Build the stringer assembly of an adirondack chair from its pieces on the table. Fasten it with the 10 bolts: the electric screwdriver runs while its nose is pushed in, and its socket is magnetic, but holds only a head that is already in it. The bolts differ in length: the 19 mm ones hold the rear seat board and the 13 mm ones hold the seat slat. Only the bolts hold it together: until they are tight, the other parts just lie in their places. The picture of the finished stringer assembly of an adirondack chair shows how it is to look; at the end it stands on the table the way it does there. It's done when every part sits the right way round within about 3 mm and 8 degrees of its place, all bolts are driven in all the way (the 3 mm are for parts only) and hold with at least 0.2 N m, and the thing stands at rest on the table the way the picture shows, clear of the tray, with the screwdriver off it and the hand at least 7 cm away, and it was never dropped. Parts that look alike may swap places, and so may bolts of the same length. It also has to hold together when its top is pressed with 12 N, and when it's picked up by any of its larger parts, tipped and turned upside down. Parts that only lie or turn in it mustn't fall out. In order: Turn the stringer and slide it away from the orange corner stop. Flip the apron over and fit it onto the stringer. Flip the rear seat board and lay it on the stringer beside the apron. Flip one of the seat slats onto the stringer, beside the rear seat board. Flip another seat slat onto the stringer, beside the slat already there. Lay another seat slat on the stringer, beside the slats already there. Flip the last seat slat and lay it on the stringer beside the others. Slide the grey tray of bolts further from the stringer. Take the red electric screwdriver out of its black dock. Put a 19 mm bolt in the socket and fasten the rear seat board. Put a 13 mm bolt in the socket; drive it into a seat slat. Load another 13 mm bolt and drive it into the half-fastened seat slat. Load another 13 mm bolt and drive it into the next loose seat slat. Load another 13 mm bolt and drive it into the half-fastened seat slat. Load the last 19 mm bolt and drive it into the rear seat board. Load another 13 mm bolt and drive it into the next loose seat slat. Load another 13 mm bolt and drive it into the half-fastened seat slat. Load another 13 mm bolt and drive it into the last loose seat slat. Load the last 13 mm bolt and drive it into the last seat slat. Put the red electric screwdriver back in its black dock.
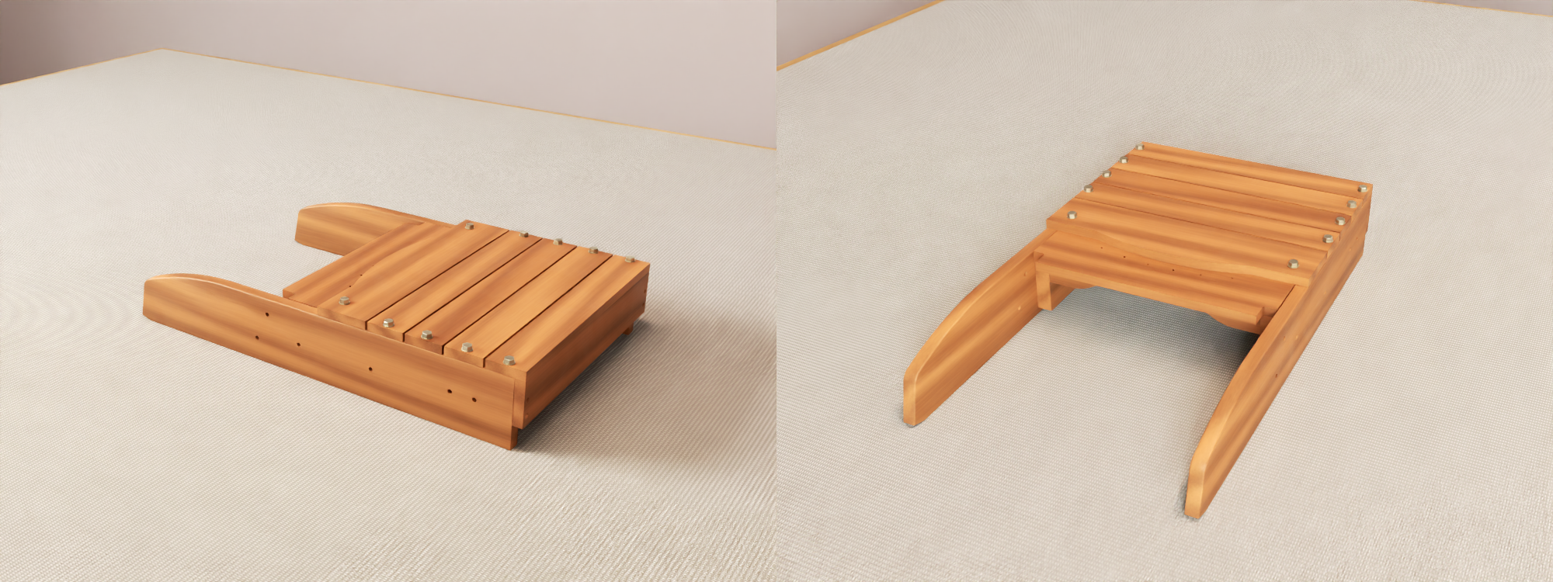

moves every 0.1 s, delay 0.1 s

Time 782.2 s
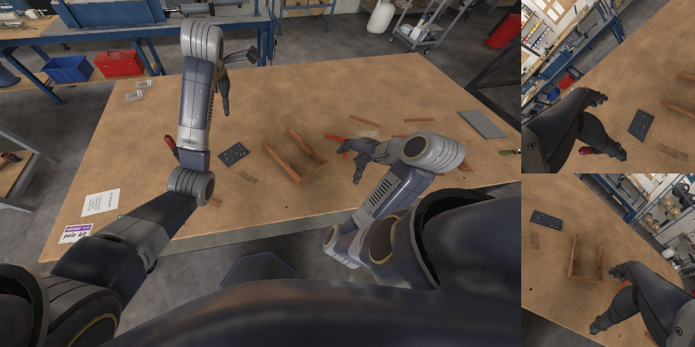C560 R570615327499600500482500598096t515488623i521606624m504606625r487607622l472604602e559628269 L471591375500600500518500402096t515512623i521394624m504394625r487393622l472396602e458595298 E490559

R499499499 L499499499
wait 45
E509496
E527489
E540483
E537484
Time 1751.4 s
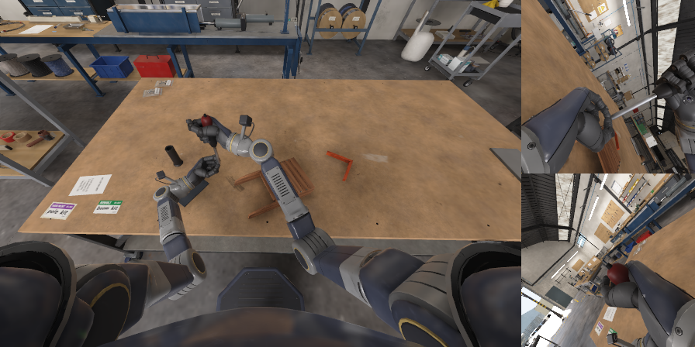C555 R444589347403499476476494597000t535565602i520539567m505538567r491533563l478531560e536625273 L461633352598480501501500400000t517459606i519447608m507455563r490457556l478458551e450631259 E500555

L501501499t501494496i501505496
L501505499t501495497i501505497
L501509499i501504497
L500512499t501496498i501503498
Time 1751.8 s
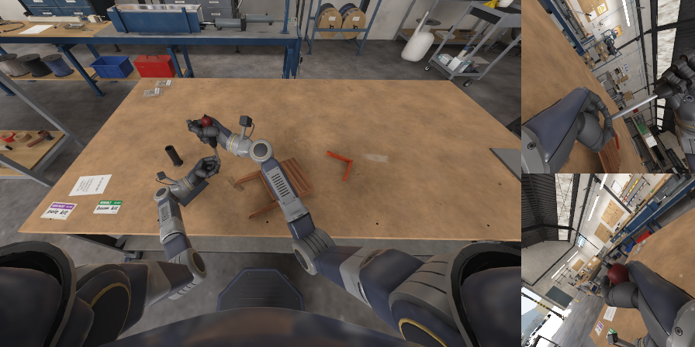C555 R444589347403498476476494597000t535565602i520539567m505538567r490533563l478531560e537625273 L461635352598480501501500400000t518460606i519447608m507455563r490457556l478458551e450631259 E500555

L500512499t500496498m500500501
L500509499r500500501
L501507499i500502499m500500502l501500501
L501499499
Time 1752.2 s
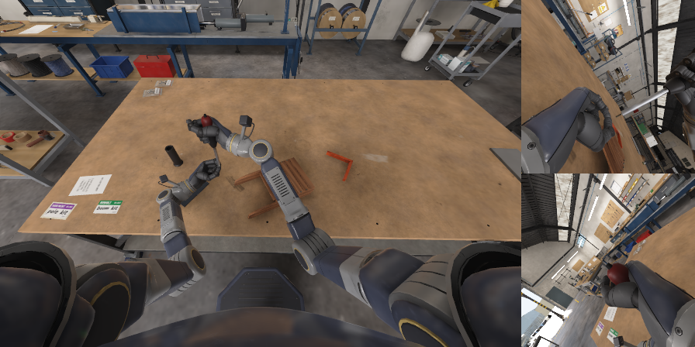C555 R444589347403498476476495597000t535565602i520539567m505538567r490533563l478531560e536625273 L461640352598480501501500400000t518458606i520448607m507455563r490457556l478458551e450631261 E500555

Lr500501501
Rl500508488
Lm500500501l500501501
Rr500509492
hold
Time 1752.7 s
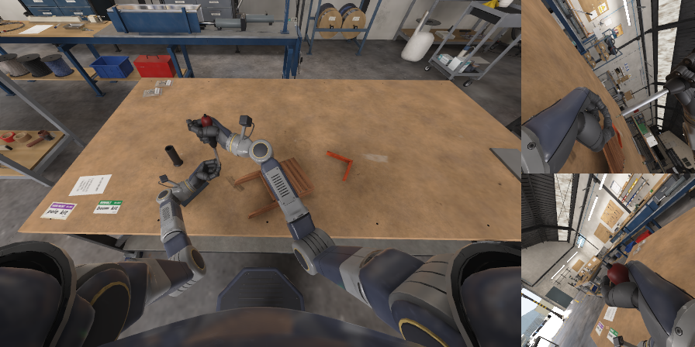C555 R444589347403498476476495597000t535565602i520539567m505538567r490533563l478531560e536625273 L461639352598480501501500400000t518458606i519448607m507455565r490458558l478459552e450631261 E500555

L501500499
L501502498
L501502498r500500501
L500501499
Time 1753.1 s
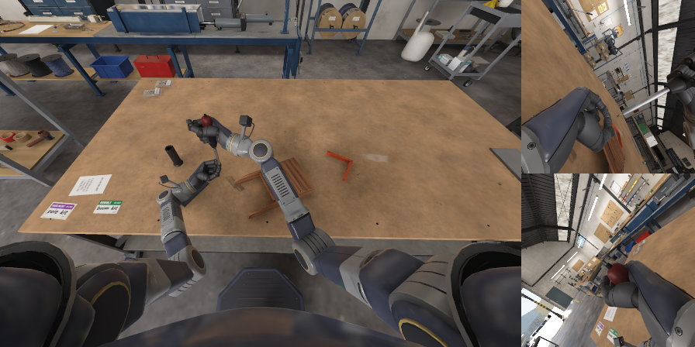C555 R444589347403498476476495597000t535565602i520539567m505538567r491533563l478531560e536625273 L461640351598480501501500400000t518458606i519448607m507455565r490458558l478459553e450631261 E500555

Rr499508492
L501499499
Lm500500501
hold
Rr498508492
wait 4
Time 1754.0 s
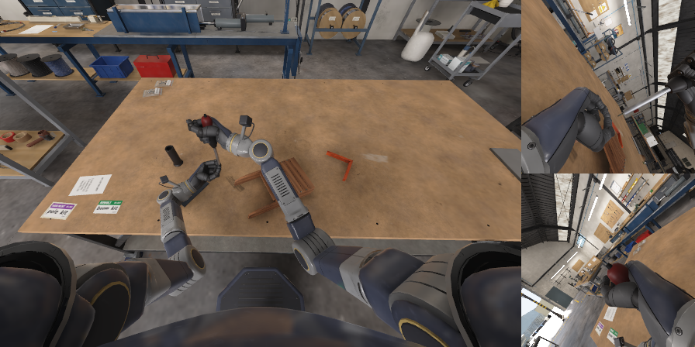C555 R444589347403498476476495597000t535565602i520539567m505538567r490533563l478531560e536625273 L461640352598480501501500400000t518458606i519448607m507455566r490458559l478459553e450631261 E500555

Rr499509492
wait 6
Rt499502498
Rr500509492
R501498498 L500499499
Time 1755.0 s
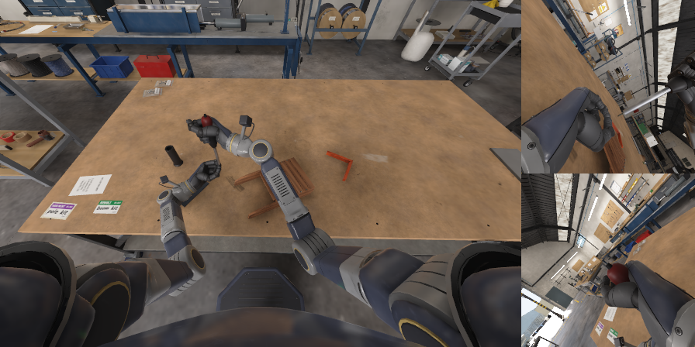C555 R444589347403498476476495597000t535565602i520539567m505538567r490533563l478531560e536625273 L461640352598480501501500400000t518458606i519448607m507455566r490458559l478459553e450631261 E500555

R501497498 L498499499
R502495499 L495499499
R505493501t499502499 L491499499
R512494503r499509492l500509489 L489499499
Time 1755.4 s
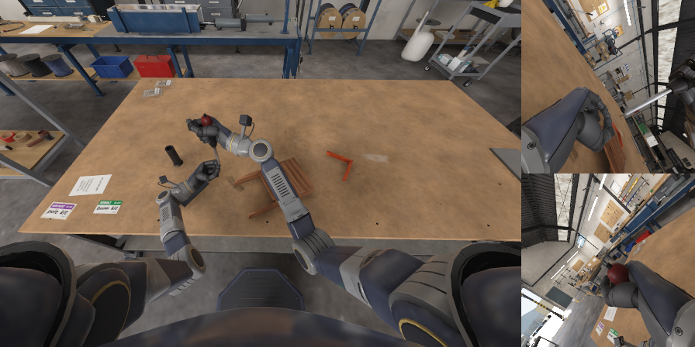C555 R444588347403498476476495597000t535565601i520539567m505538567r491533563l478531560e536625273 L460640352598480501501500400000t518458606i519448607m507455566r490458559l478459553e449630262 E500555

R520497506m500506491 L488499499500500502500
R529501510 L493499501501501506500t500498499l501500501
R536503514 L501498503501501513500
R540505515 L511497506501501520500i500501500m500501501r500500501
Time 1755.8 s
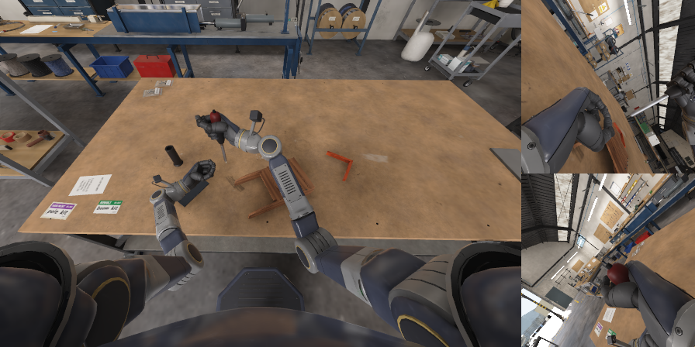C555 R452587350403498476476495597000t535565601i520539567m505538567r491533563l478531560e539625273 L455641352599484500500500400000t518458606i519448607m507455566r490458559l478460553e448630264 E500555

R541506515 L520498508501502527500t500500499i500499500m500501503r500501503l500500502
R541507514t499502500r498509492 L526498509501503531500t500504500i499495501r500502504
R542506514 L528497509501503533500t500505501i499494501m499500503r500502504l500501505
R542506514 L530498509501503534500t500505501r500501503
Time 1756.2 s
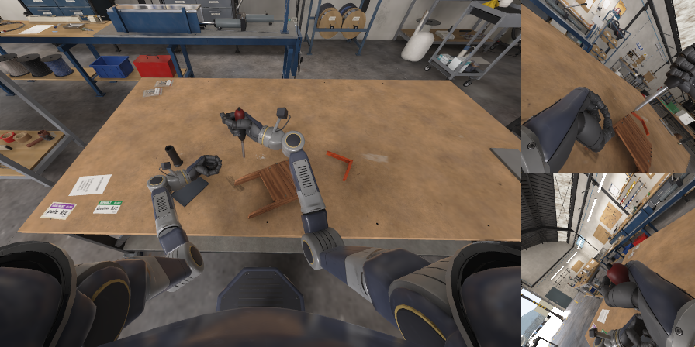C555 R469590357403498476476495597000t535565602i520539567m505538567r491533563l478531560e543625275 L462641355598522497497501400000t518459606i519447607m507457568r490459561l479460555e448630263 E500555

R541506514 L532499509502502534500m500500502r500500502l500501503
R540506514t499503498 L535501509501500534500t500502500i500498500m500500502r500500502
R540506515 L539504509500498533500i500499500m500500502l500500501
R540506515 L543506509500496533500m500500502
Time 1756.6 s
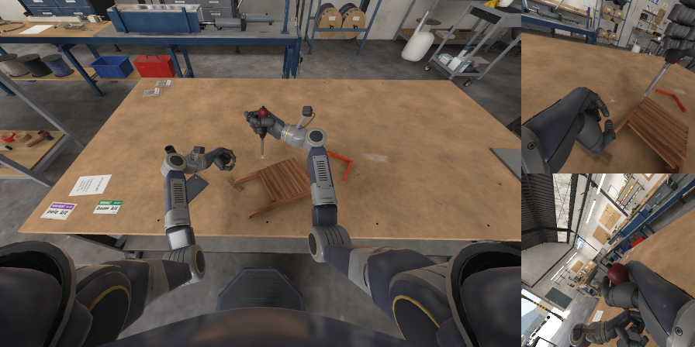C555 R487593364403498476476495597000t535565603i520539567m505538567r490533563l478531560e547624278 L475643360574567495494499400000t518464607i518442608m506457571r490460565l478461559e450630263 E500555

R540506515 L546509509499494534500m500500502
R540506515i500507490 L547511509499493534500m500500502
R540506515t499503498 L548511509500493534500
R540506514 L546512508500493532500
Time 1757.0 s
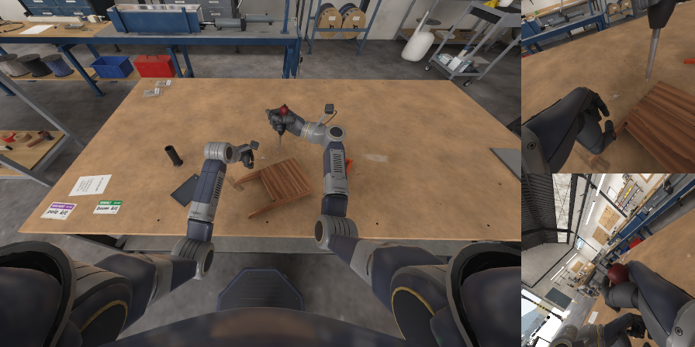C555 R505596372403498476476495597000t535565602i520539567m505538567r490533563l478531560e551621284 L493648365533594497503496400001t518465606i518441608m506457573r490460566l478461560e456627269 E500555

R538507513r499509493 L541513508500493529500
R531509511 L532513506500495523500
R522511508t499503497 L521512504500496516500
R513513504i501507490r500509492 L510513502500498509500
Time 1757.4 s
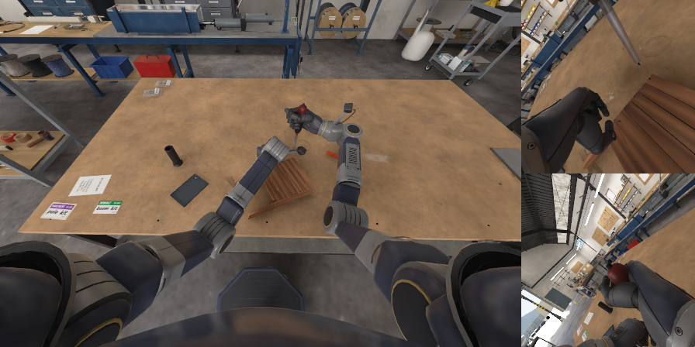C555 R521600378403498476476494597000t534565602i520539567m505538567r490533563l478531560e557616290 L509654369491600497513499401001t518465606i518441608m506457574r490460566l478461560e470617281 E500555

R505516500 L503512500
R500517499 L499510498
R498515499t499502499 L498507498
R499511499
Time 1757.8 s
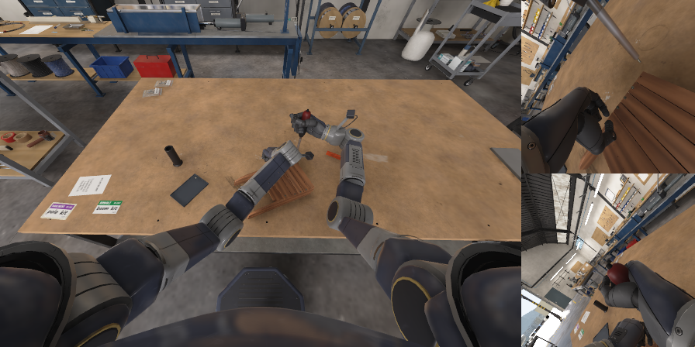C555 R525608379403498476476494597000t534566601i520539567m505538567r491533563l478531560e559614292 L512659369483599497515500401001t518465606i518441608m506457574r490460566l478461560e474614284 E500555

R499508499 L499501499
R499504499
Ri501507490
Rr499509492
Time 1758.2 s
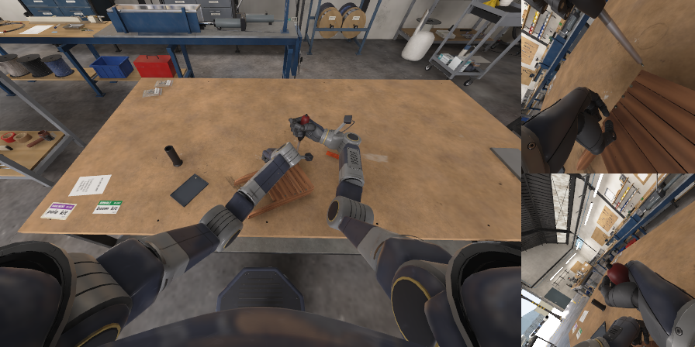C555 R525612380403498476476494597000t534566601i520539567m505538567r491533563l478531560e559614292 L512660370483599497515500401001t518465606i518441608m506457574r490460566l478461560e473614283 E500555

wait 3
Rr498508492
Rt500502499
hold
hold
Rt499502499
hold
hold
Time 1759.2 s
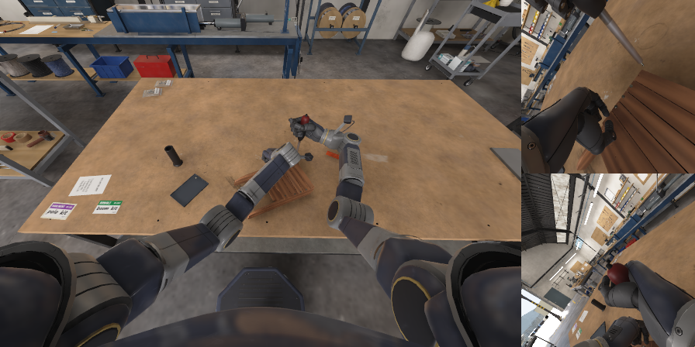C555 R525612380403498476476494597000t535565602i520539567m505538567r490533563l478531560e560614292 L512660370483599497515500401001t518465606i518441608m506457574r490460566l478461560e473614283 E500555

Rr499509492
Rl501509488
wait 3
R498499498
R496500498r500509492
R493501498
R490502497l500509489
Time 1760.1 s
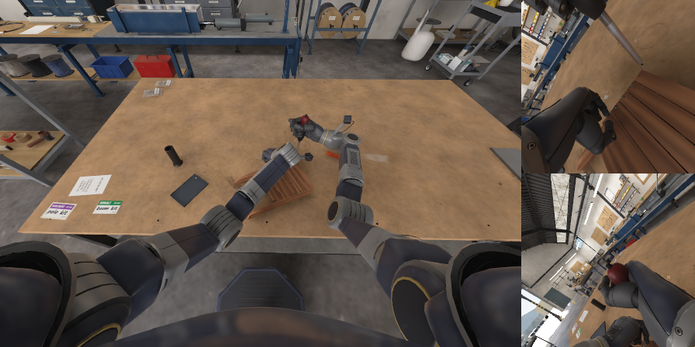C555 R524612380403498476476494597000t535565602i520539567m505538567r491533563l478531560e559614292 L512660370483599497515500401001t518465606i518441608m506457574r490460566l478461560e473614283 E500555

R490503497i502507490
R493503497
R495503498
Ri501507490r499509493
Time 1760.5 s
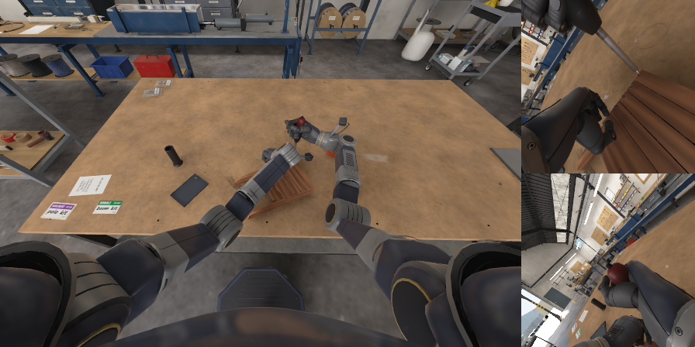C555 R521614379403498476476494597000t535565602i521539567m506538567r491533563l478531560e558615291 L512660370483599497515500401001t518465606i518441608m506457574r490460566l478461560e474614283 E500555

R499500498
hold
Rr498509492l499508489
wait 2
Ri500507490
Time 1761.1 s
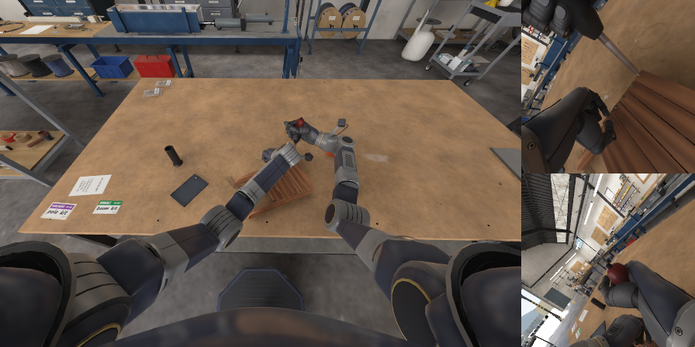C555 R521615379403498476476494597000t535565602i520539567m505538567r490533563l478531560e558615291 L512660370483599497515500401001t518465606i518441608m506457574r490460566l478461560e474614283 E500555

Rl500508489
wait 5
Rl501508489
Ri501507490r499509492
R499499499
R499500499
R499500499t499501499l500510488
R499501499
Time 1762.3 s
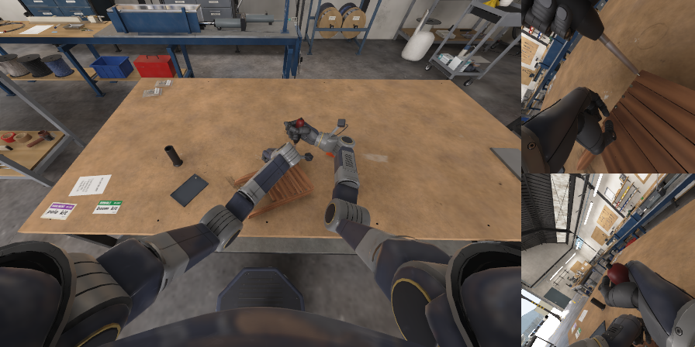C555 R521615379403498476476494597000t535565602i520539567m505538567r491533563l478531560e558615291 L512660370483599497515500401001t518465606i518441608m506457574r490460566l478461560e474614283 E500555

hold
R499500498t499502499r500509492l499510488
hold
hold
hold
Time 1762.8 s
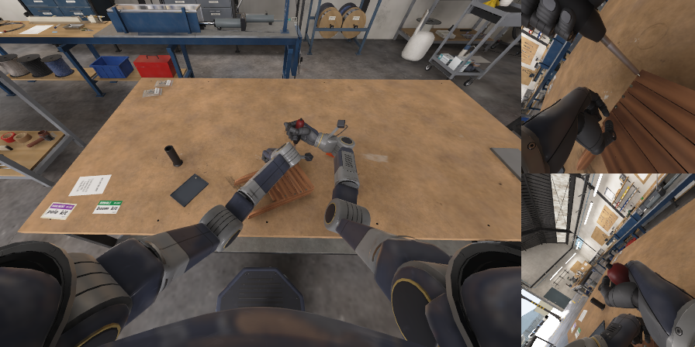C555 R521616379403498476476494597000t534565602i520539567m505538567r491533563l478531560e558615291 L512660370483599497515500401001t518465606i518441608m506457574r490460566l478461560e474614283 E500555

hold
Re493496505
R499499499
R498500498r499508492
R499502498
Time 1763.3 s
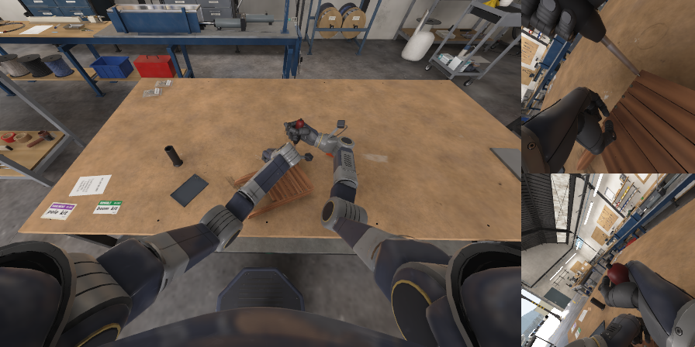C555 R520616379403498476476494597000t534565602i520539567m505538567r491533563l478531560e556615292 L512661370483599497515500401001t518465606i518441608m506457574r490460566l478461560e474614283 E500555

R499502499 L499499499
R499502499500500499500r498509492
R499501499
R499502498
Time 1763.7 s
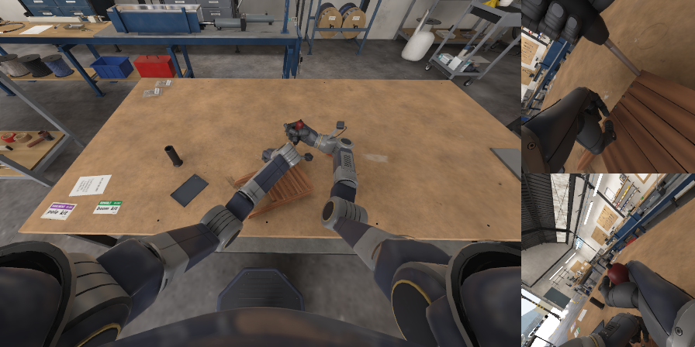C555 R520618379403498476476494597000t534565602i520539567m505538567r491533563l478531560e556615292 L512661370483599497515500401001t518465606i518441608m506457574r490460566l478461560e473614283 E500555

hold
R499503499t500503498
R499504499
hold
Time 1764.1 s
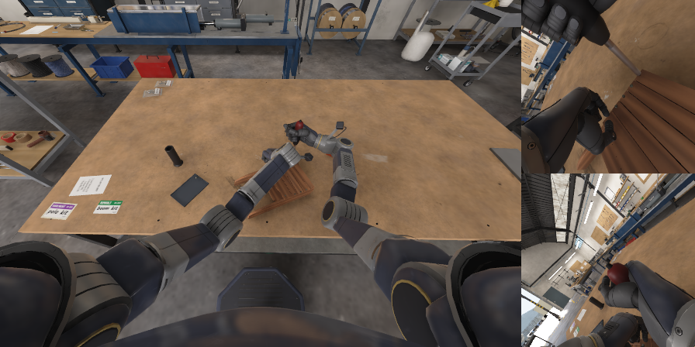C555 R520618379403499476476494597000t535565602i520539567m505538567r490533563l478531560e556614292 L512661370483599497515500401001t518465606i518441608m506457574r490460566l478461560e474614284 E500555

Rr499509492
Ri501507490
R500503499
Rl500511488
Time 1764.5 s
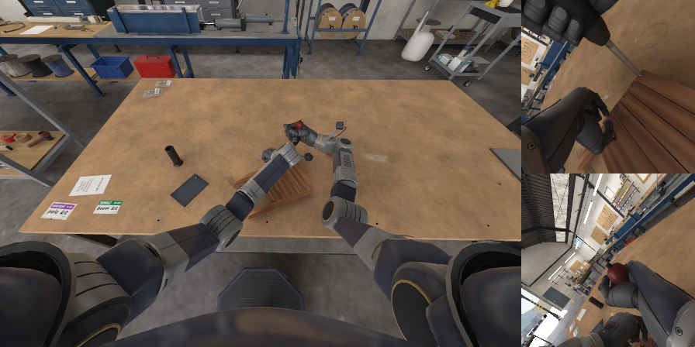C555 R520618379403499476476494597000t535566602i520539567m506538567r491533563l478531560e556614292 L512661370483599497515500401001t518465606i518441608m506457574r490460566l478461560e474614284 E500555

hold
hold
R500503498
R499503498t499502499r499509493
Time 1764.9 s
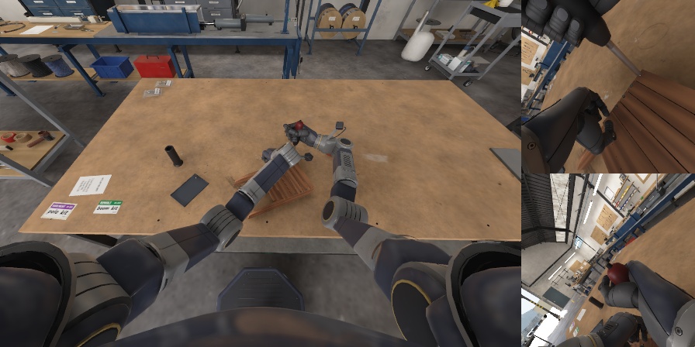C555 R520619379403499476476494597000t535566602i520539567m506538567r491533563l478531560e556614292 L512660370483599497515500401001t518465606i518441608m506457574r490460566l478461560e474614284 E500555

Rl499510488
R499503498
hold
R498503498
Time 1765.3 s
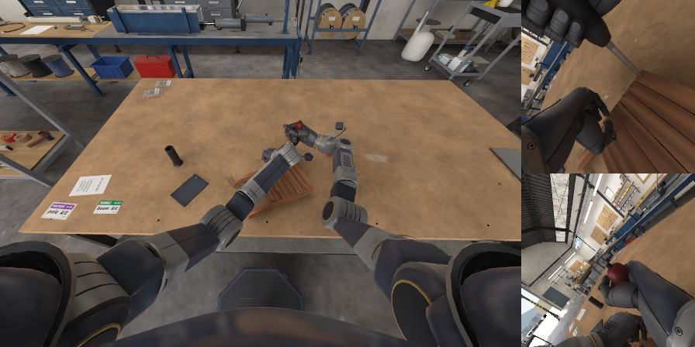C555 R520619379403499476476494597000t535565602i520539567m506538567r491533563l478531560e556615292 L512660370483599497515500401001t518465606i518441608m506457574r490460566l478461560e474614284 E500555

R498503497
R498503497
R498503497
R498503497
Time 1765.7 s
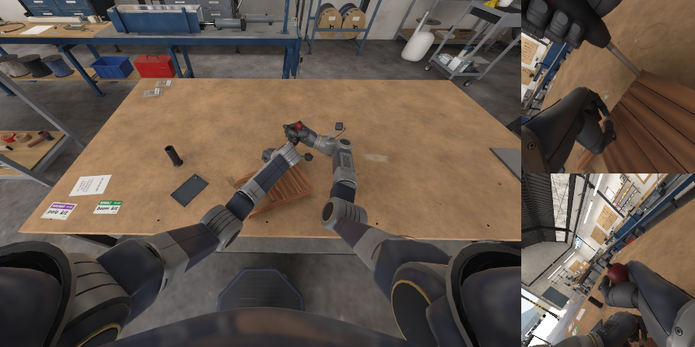C555 R520619379403500476476494597000t535565602i520539567m506538567r491533563l478531560e556615292 L512660370483599497515500401001t518465606i518441608m506457574r490460566l478461560e474614284 E500555

R497503497
hold
R497503497r499509492
R497504497
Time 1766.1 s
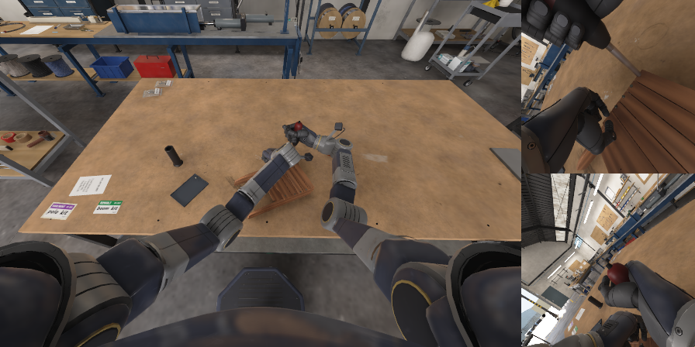C555 R520619379403500476476494597000t535565602i520539567m506538567r491533563l478531560e556615292 L512660370483599497515500401001t518465606i518441608m506457574r490460566l478461560e474614284 E500555

hold
R497503497
R497503497
R497503497
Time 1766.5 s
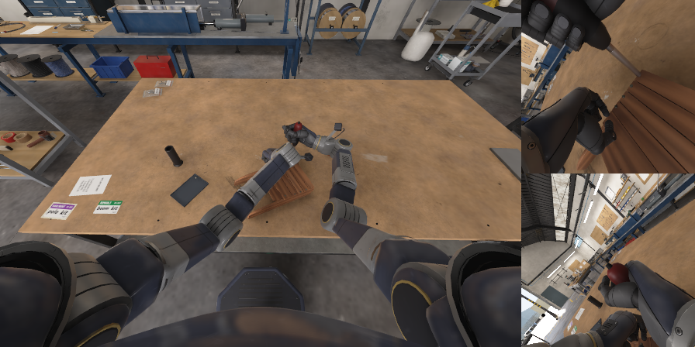C555 R519620379403501476476493597000t535565602i520539567m506538567r491533563l478531560e555615291 L512660370483599497515500401001t518465606i518441608m506457574r490460566l478461560e474614284 E500555

hold
R497503497
hold
hold
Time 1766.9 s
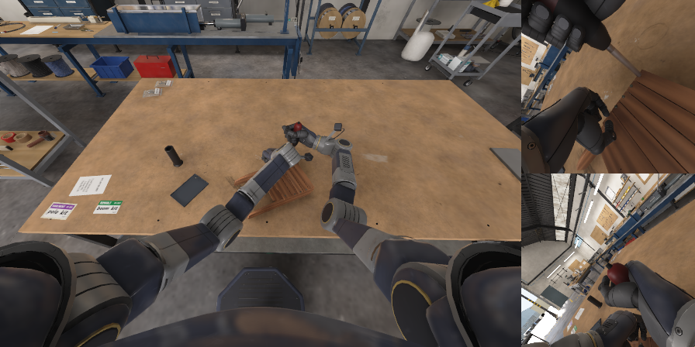C555 R519620378403501476476493597000t535565602i520539567m506538567r491533563l478531560e555615291 L512660370483599497515500401001t518465606i518441608m506457574r490460566l478461560e473614284 E500555

R497503497
hold
R497503498
hold
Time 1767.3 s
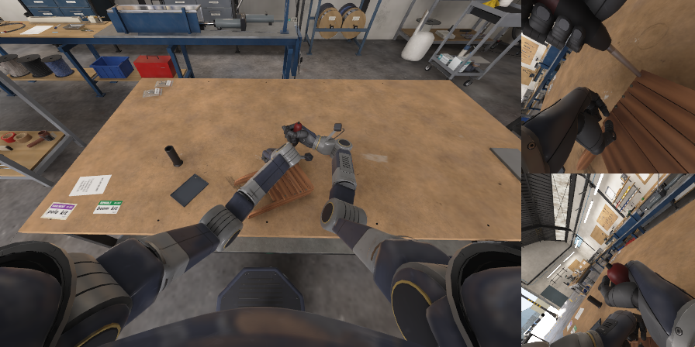C555 R519620378403501476476493597000t535565602i520539567m506538567r491533563l478531560e555615291 L512660370483599497515500401001t518465606i518441608m506457574r490460566l478461560e473614284 E500555

R497503497
hold
Rr499509492
hold
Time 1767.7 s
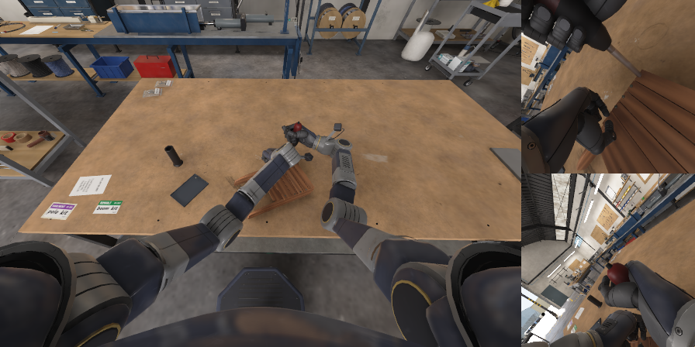C555 R519620378403501476476493597000t535565602i520539567m506538567r491533563l478531560e555615291 L512660370483599497515500401001t518465606i518441608m506457574r490460566l478461560e473614284 E500555

Rt498502499
hold
hold
hold
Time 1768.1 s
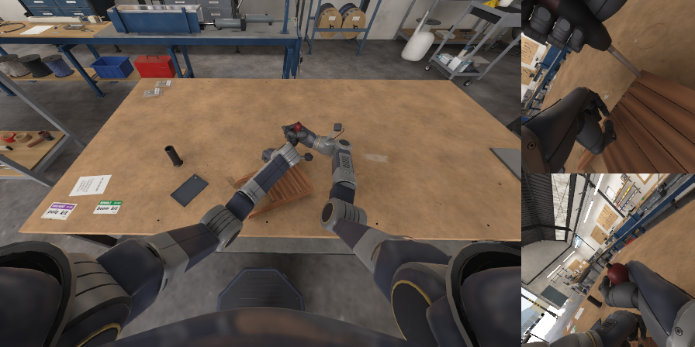C555 R519620378403501476476493597000t534565602i520539567m506538567r491533563l478531560e555615291 L512660370483599497515500401001t518465606i518441608m506457574r490460566l478461560e474614284 E500555

Rm499507492e486496506
R498503498 L497498499
L494495499
R499502498 L489491499
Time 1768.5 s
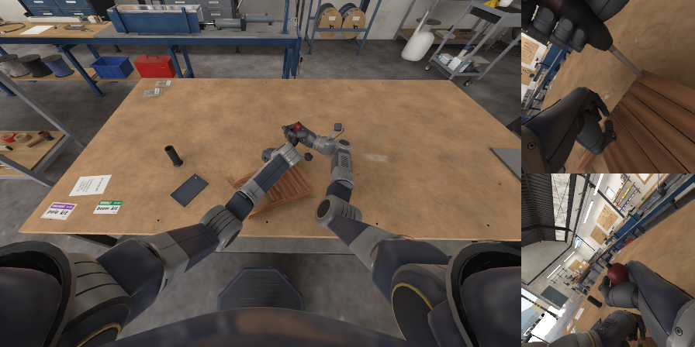C555 R519620379403501476476493597000t534565602i520539567m505538567r491533563l478531560e552614293 L511660370483599497515500401001t518465606i518441608m506457574r490460566l478461560e473615284 E500555

R500500499t499502498i500507490 L484487499
R500499499 L478485499
R501499498500500502500 L471485498
R503499495503500503500t500502499m500506491r499509493 L465489497
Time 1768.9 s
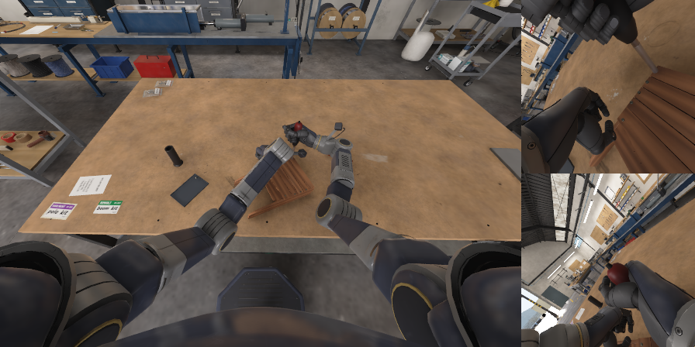C555 R520619379403500476476494597000t534565601i520539567m505538567r491533563l478531560e552614293 L503654369484599497515500401001t518465606i518441608m506457574r490460566l478461560e470617282 E500555

R505499490506500504500 L459494497500501499500
R506500486509500505500 L455498496500502498500
R506501483511500505500 L452500495500502498500
R506501482512500505500i501507490 L452501495501501498500
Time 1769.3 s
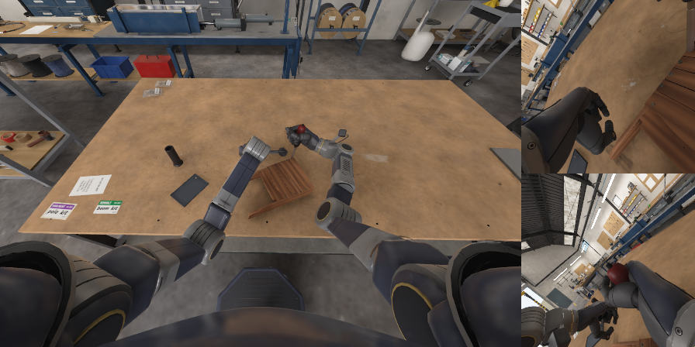C555 R522619374403497476477483596000t535565602i520539567m505538567r491533563l478531560e552615291 L485652368486599497513499401001t518465606i518441608m506457574r490460566l478461560e461623277 E500555

R507502483512499506500l499510489 L452502496501501498500
R507503484511499506500 L452502495500502498500
R506503485510500505500 L453502495500502498500
R504503488508500504500 L452502495500502498500
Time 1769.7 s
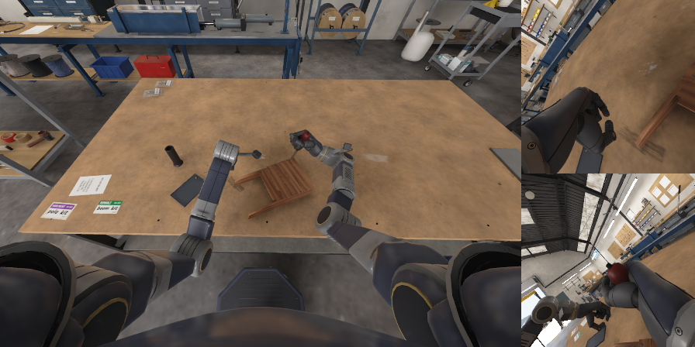C555 R525620368403494475479466592000t535565602i520539567m505538567r491533563l478532560e552618288 L465653366489599498511500401001t518465606i518441608m506457574r490460566l478461560e454627270 E500555

R502502493505499503500r499508492 L452501496500502498500
R501499496m500506491 L452501496500501498500
R500496498 L452502495500501498500
R498491501499499500500 L452502495500502498500
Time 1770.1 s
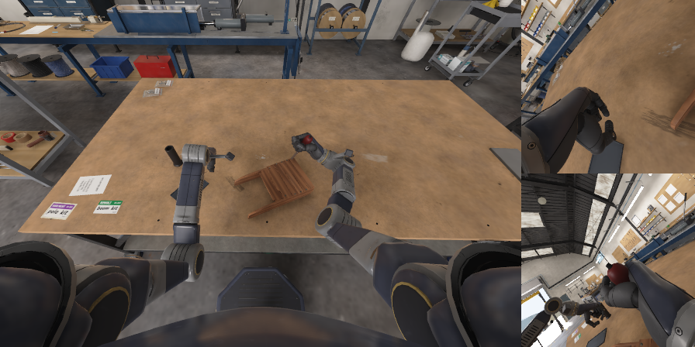C555 R527620365403493475480460590000t535565602i520539567m505538567r491533563l478532560e553619287 L444654364492600499508499400001t518465606i518441608m506457574r490460566l478461560e449629266 E500555

R496484505496500498500 L452501495500502498500
R494480510493500496500 L452501494501501497500
R492479516489500494500 L452501494501501497500
R491477520486500493500i501507490l500510488 L453501495500502498500
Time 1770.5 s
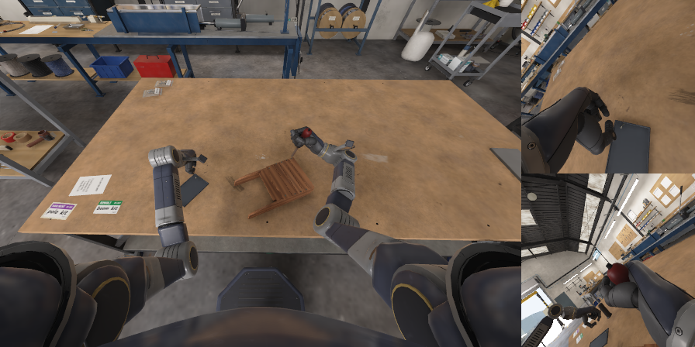C555 R525614369403494475478469593000t535565602i520539567m505538567r491533563l478532560e551618287 L423655361496600499506500400001t518465606i518441608m506457574r490460566l478461560e445629265 E500555

R490477521485500493500 L453501496500502498500
R492480518487501494500 L455501496
R494485512491501496500 L459501495500501499500
R497491506495500497500 L467500495500501499500
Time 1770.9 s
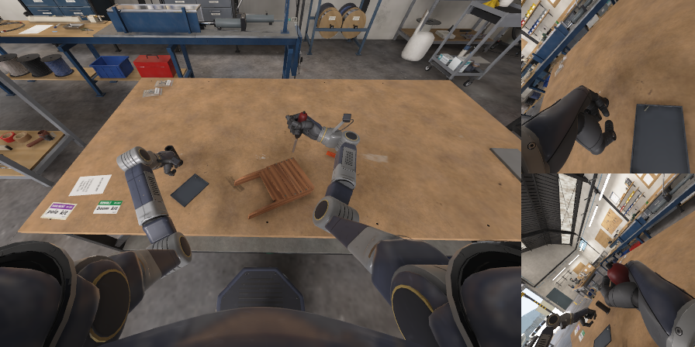C555 R521606378403498476476491597000t535565602i520539567m505538567r491533563l478532560e551615292 L403656360499600499503499400001t518465606i518441608m506457574r490460566l478461560e439627269 E500555

R499496502 L478500497501501499500
L488500498
L495499498500500500500
hold
